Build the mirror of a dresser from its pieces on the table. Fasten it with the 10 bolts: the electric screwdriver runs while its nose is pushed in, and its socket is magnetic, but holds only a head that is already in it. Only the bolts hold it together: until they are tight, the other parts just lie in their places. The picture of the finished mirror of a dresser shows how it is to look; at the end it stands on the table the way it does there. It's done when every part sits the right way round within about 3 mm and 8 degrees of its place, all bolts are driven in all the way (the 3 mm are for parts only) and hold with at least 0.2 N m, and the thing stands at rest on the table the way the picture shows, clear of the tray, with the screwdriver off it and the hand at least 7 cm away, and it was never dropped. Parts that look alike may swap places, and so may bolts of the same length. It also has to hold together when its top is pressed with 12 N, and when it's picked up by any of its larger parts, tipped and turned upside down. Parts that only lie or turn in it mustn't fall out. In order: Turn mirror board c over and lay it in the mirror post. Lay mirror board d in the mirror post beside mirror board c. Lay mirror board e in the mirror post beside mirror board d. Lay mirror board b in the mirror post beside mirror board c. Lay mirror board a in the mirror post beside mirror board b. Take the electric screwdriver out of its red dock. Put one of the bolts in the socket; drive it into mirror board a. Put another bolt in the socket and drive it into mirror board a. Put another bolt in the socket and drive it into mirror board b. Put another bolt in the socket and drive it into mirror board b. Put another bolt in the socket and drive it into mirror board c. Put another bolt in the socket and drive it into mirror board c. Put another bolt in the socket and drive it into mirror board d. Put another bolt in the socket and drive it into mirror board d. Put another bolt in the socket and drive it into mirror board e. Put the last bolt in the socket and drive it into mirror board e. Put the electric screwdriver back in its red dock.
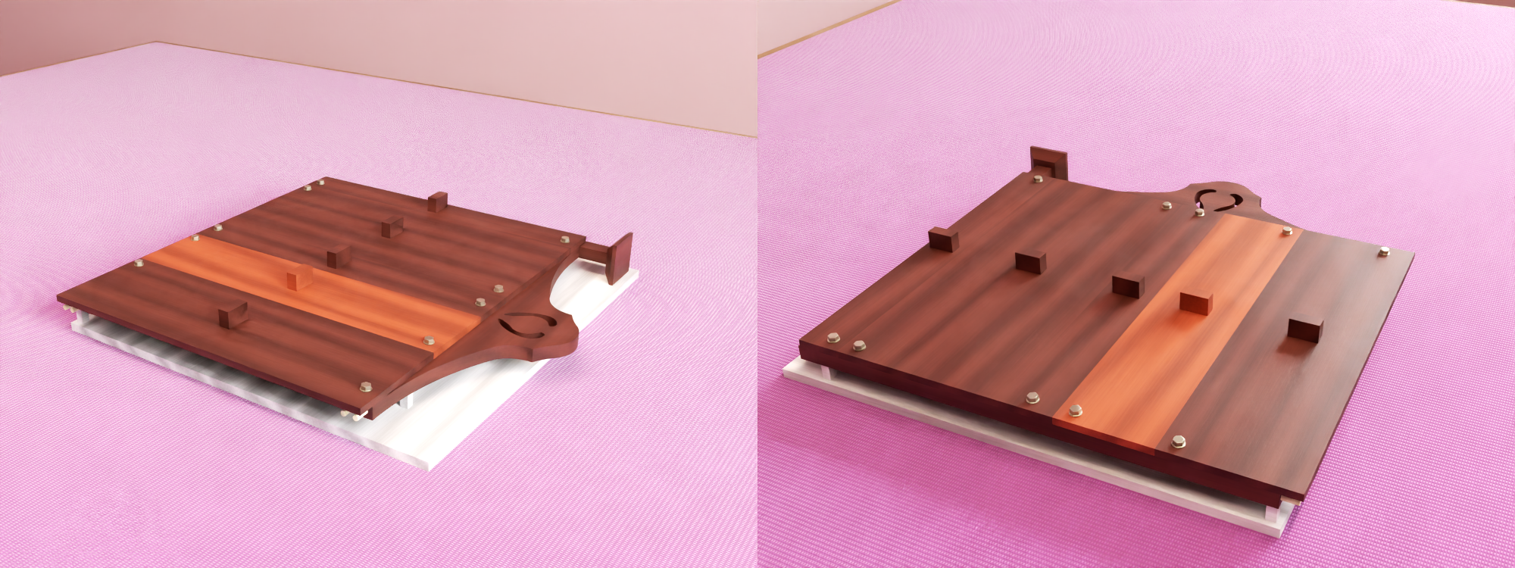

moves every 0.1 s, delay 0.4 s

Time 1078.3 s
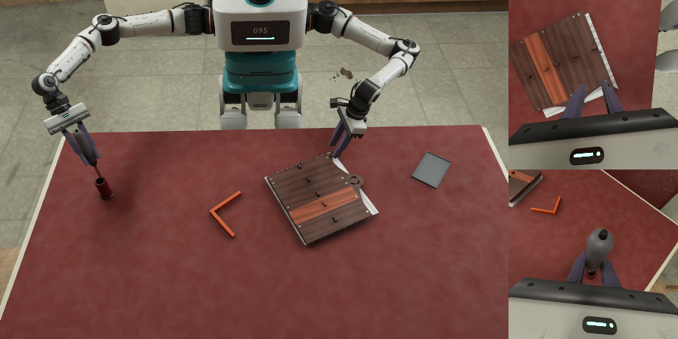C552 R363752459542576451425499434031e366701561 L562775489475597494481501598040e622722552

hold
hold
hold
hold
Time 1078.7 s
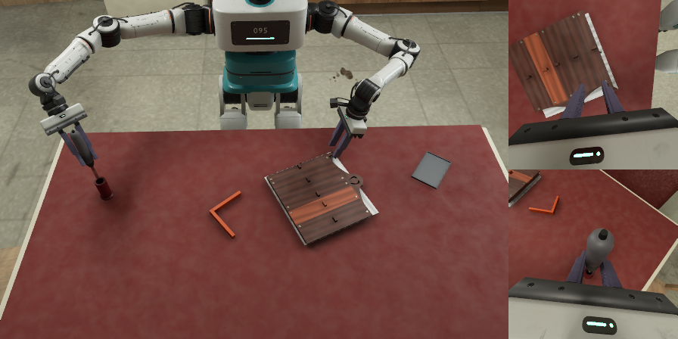C552 R361752458542576451424499435031e367701559 L562775489475597494481501598040e622722552

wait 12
R501505500
R501511499
R500517499
R500520499
R500521500
R501521500
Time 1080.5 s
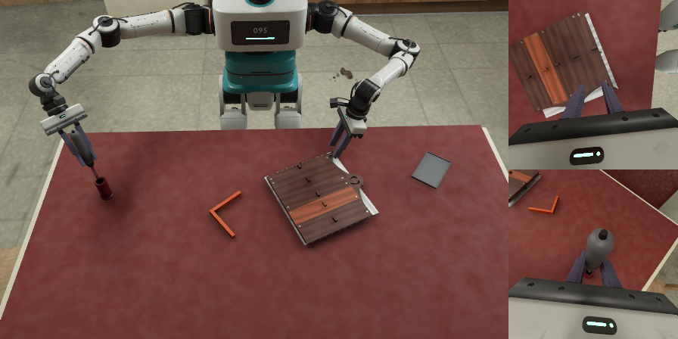C552 R360752458542576450424499435031e367702559 L562775489475597494481501598040e622722552

R501522501
R500522501
R500519501
R500516500
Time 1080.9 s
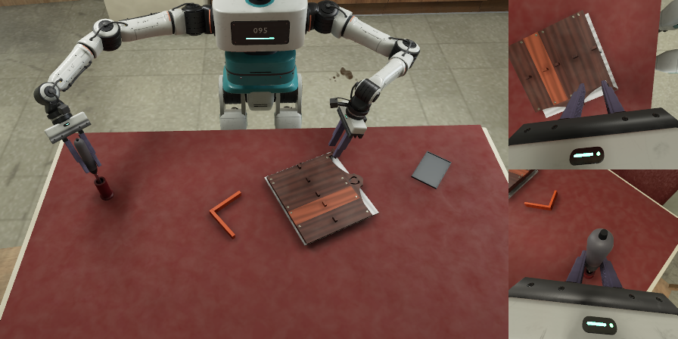C552 R361762458542576451424499435031e367705558 L562775489475597494481501598040e622722552

R500512500
R500509500500500500525
R500504500
hold
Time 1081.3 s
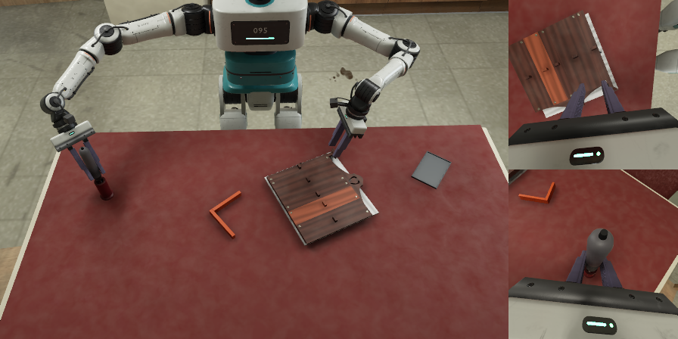C552 R361772458542576450424499435031e367708558 L562775489475597494481501598040e622722552

hold
hold
hold
hold
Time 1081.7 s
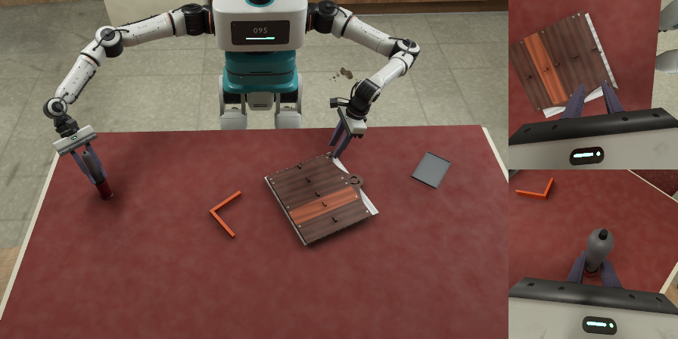C552 R361776458542576450424499435037e368710557 L562775489475597494481501598040e622722552

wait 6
R499498502 L500496500
R497494504 L500489500
R494488507 L500484500
R490482511 L500483500
R488477515e494489514 L500487500
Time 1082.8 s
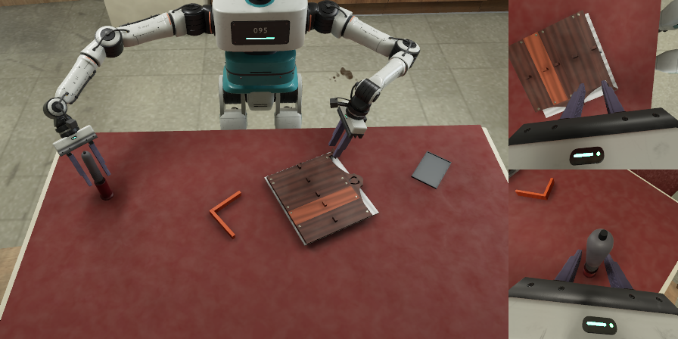C552 R361776458542576451424499435056e368710557 L562775489475597494481501598040e622722552

R486472519
R485471519
R486475517
R490480512
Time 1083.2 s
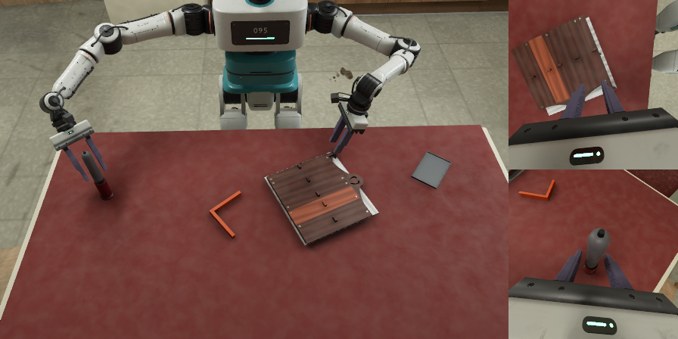C552 R359772460542576450424499435056e366708560 L562770489475597494481501598040e622720551

R493486509 L500499500
R496492505
hold
hold
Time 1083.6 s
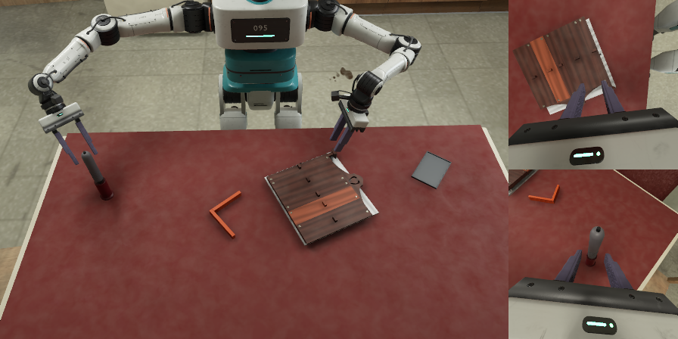C552 R352759469542576450424499435056e364705567 L562768489475597495481501598040e622718551

R500500500
hold
hold
hold
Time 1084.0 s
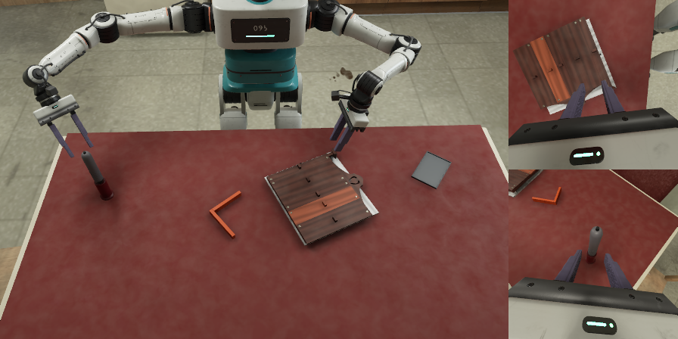C552 R350755471542576450424499435056e363704569 L562768489475597494481501598040e622718551

hold
hold
hold
hold
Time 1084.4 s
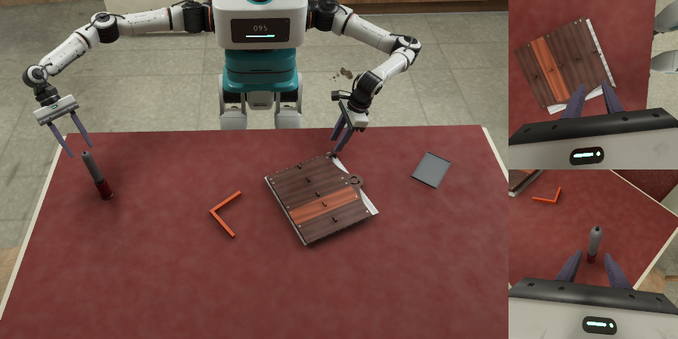C552 R350755471542576451424499435056e363704568 L562768489475597494481501598040e622718551

hold
hold
hold
hold
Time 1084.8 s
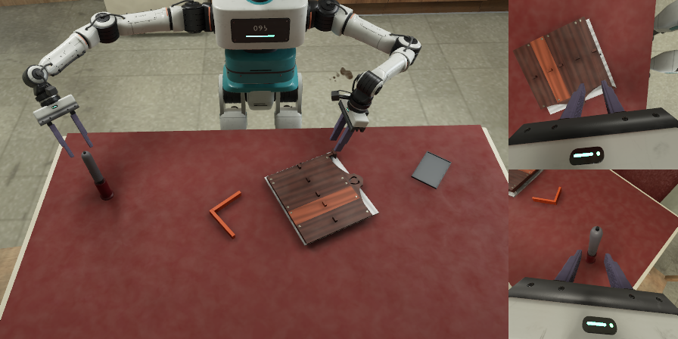C552 R350755471542576451424499435056e363704568 L562768489475597494481501598040e622718551

done
